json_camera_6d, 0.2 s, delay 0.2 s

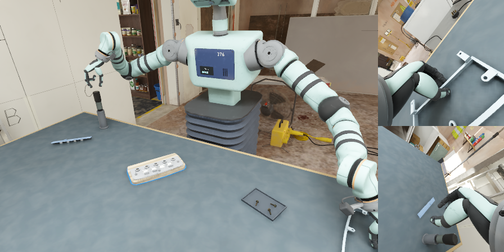R -419 -184 1030, 4 90 44, -95 17 -26, 15, tips 13 20 104, 13 59 105, 5 36 62. L 475 299 562, 4 89 44, -78 -25 57, 14, tips 13 -26 104, 18 -52 105, 3 -52 105. Base. Camera 549, -4 -90 -44
{"right": {"position": [-0.419, -0.184, 1.030], "rotation": [0.311, 0.409, -0.858, -0.950, 0.174, -0.261], "gripper": 0.015, "thumb": [0.013, 0.020, 0.104], "index": [0.013, 0.059, 0.105], "middle": [0.005, 0.036, 0.062]}, "left": {"position": [0.475, 0.299, 0.562], "rotation": [-0.625, 0.369, -0.688, -0.780, -0.251, 0.574], "gripper": 0.014, "thumb": [0.013, -0.026, 0.104], "index": [0.018, -0.052, 0.105], "middle": [0.003, -0.052, 0.105]}, "base": [0.000, 0.000, 0.000]}

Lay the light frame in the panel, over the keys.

{"right": {"position": [-0.419, -0.184, 1.029], "rotation": [0.310, 0.410, -0.858, -0.950, 0.175, -0.260], "gripper": 0.015, "thumb": [0.012, 0.020, 0.104], "index": [0.013, 0.058, 0.105], "middle": [0.005, 0.037, 0.063]}, "left": {"position": [0.474, 0.299, 0.563], "rotation": [-0.625, 0.369, -0.688, -0.780, -0.251, 0.574], "gripper": 0.002, "thumb": [0.013, -0.030, 0.104], "index": [0.018, -0.044, 0.105], "middle": [0.003, -0.045, 0.105]}, "base": [0.000, 0.000, 0.000]}
